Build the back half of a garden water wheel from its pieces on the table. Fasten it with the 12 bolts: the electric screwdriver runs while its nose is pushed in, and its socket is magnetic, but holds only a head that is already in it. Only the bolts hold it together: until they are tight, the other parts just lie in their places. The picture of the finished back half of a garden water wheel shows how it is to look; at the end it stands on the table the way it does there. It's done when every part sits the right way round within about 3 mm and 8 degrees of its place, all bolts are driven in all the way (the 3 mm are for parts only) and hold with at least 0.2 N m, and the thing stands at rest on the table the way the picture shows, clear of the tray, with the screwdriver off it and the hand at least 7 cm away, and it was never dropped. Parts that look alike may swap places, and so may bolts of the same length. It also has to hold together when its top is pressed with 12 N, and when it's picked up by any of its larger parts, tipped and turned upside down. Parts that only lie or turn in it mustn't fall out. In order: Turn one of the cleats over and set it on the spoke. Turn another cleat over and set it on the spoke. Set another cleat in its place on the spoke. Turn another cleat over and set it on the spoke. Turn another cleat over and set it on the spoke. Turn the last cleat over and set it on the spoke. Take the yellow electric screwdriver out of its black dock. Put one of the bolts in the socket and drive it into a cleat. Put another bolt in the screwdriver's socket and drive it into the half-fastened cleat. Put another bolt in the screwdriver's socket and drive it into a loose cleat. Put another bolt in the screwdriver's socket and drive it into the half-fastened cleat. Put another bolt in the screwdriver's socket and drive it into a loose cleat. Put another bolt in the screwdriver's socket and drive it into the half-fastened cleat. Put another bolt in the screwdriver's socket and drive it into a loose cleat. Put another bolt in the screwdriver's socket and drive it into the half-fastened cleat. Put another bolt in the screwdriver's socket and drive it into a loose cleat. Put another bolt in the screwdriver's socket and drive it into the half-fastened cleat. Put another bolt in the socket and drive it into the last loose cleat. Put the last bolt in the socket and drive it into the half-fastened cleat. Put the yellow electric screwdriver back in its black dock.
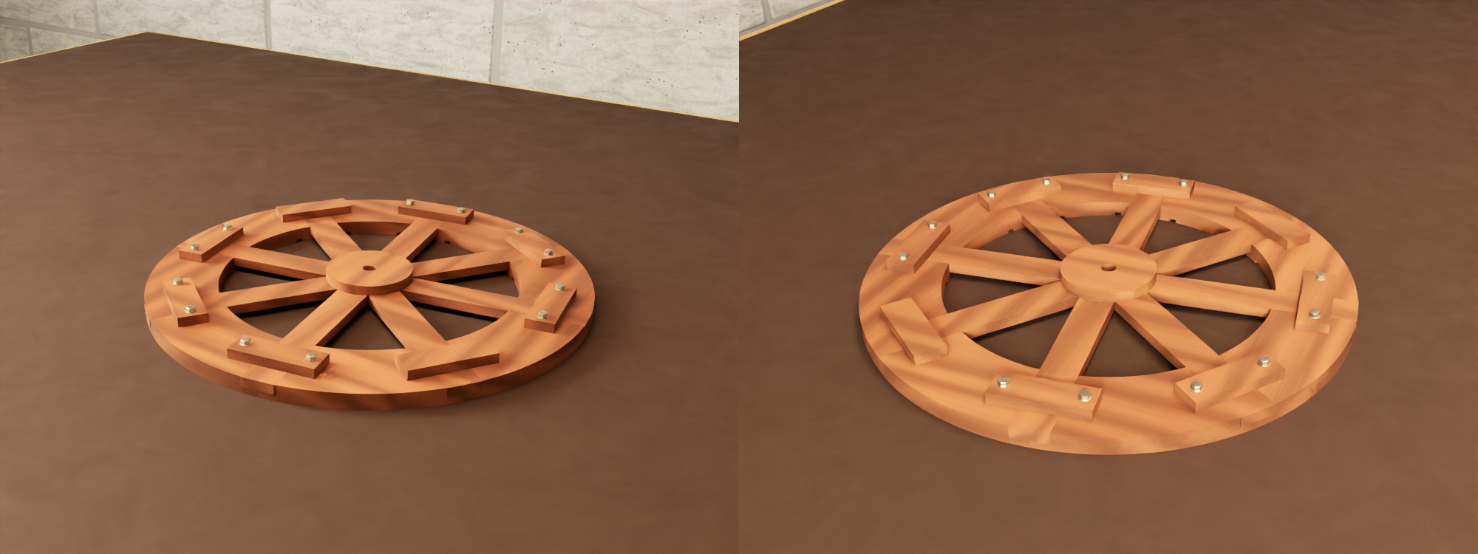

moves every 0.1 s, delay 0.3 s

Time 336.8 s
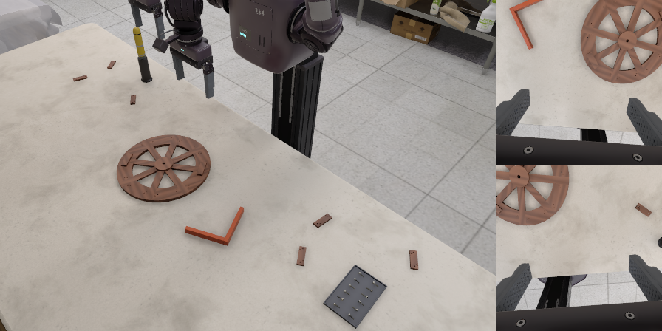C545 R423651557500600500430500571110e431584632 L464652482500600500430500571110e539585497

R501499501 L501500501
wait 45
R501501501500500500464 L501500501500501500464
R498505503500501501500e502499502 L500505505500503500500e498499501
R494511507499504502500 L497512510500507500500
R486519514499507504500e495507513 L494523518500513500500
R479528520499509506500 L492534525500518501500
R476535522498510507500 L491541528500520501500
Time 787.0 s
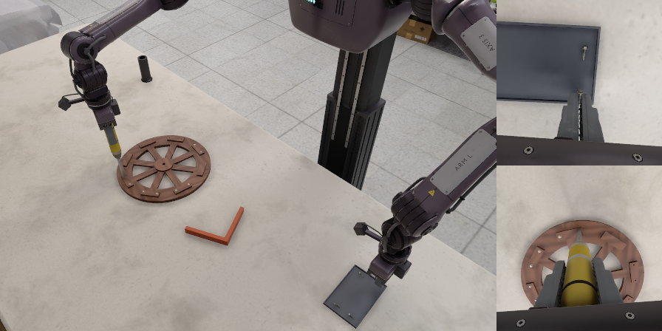C545 R398700485501600501455499589029e448608533 L581737388500600500570500571001e624606404

hold
R501504502
hold
hold
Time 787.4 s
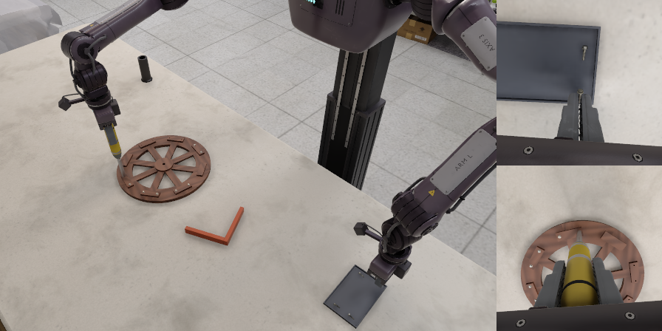C545 R398700486501600501455500589029e448608533 L581737388500600500570500571001e624606404

hold
hold
R501504502
hold
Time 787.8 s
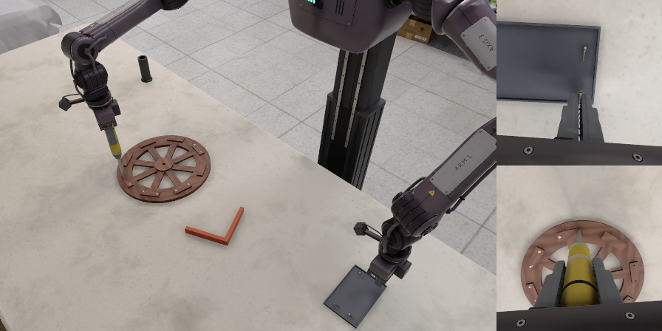C545 R398700485500600501455500589029e448608534 L581737388500600500570500571001e624606404

hold
hold
hold
hold
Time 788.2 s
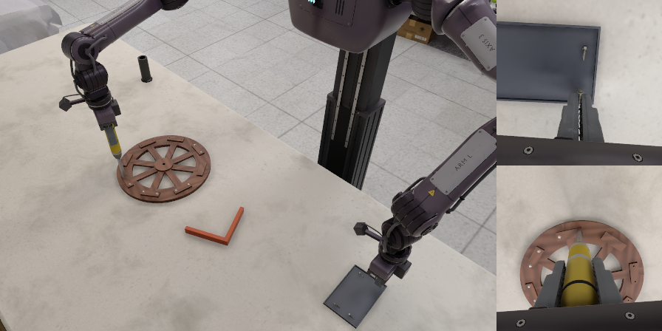C545 R398700485500600501455500589029e448608534 L581737388500600500570500571001e624606404

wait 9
R501503503 L499499502
R500501509496500500500 L494498505501500501500
R499499516492500500500 L487496510502501502500
R498501522488500500500 L476492518504501503500
R499504525485500500500 L466488525506501505500
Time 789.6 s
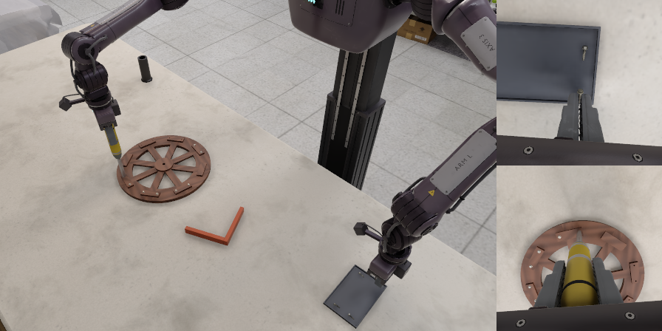C545 R398700486500600501455500589029e448608534 L581737389500600500570500571001e624606404

R499506525485500500500 L460486529507502507500
R500506524486500501500 L457487530508502508500
R500507522487501501500e507499535 L454488530509502508500
R500505520488500501500 L453490530509502507500
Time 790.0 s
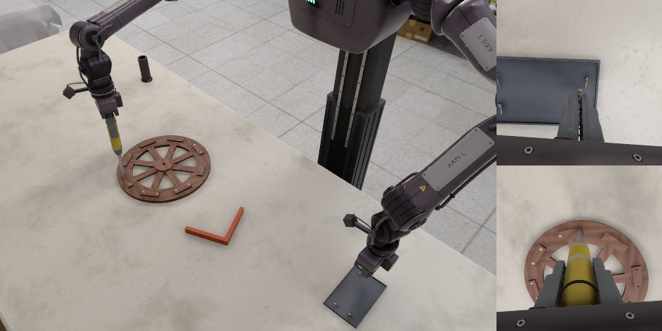C545 R397700494502598478455520587029e448610561 L569733397493599507572500570001e622607403

R500498514492500501500 L453492531508502508500e477508496
R501490508496500501500 L454494531508502508500
R507488501498499500500 L455493531508502508500
R515490498499498499500 L456493531508502509500
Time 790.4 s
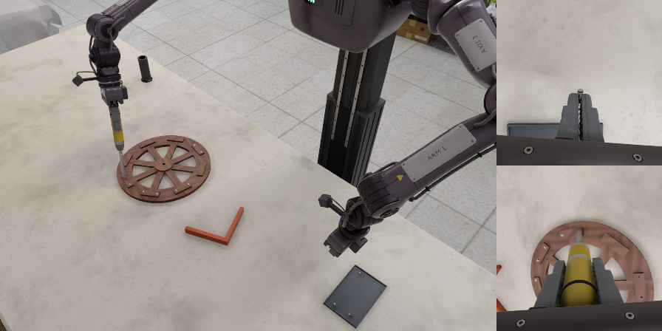C545 R397702502502591459455538581029e450610573 L551729408484597519573499568001e617609402

R527487492500496500500 L456494530508502509500
R537482487500494500500 L456495528508502509500
R544480484500493499500 L455494529508502509500
R547479483500492499500 L455494530508502508500e471513506
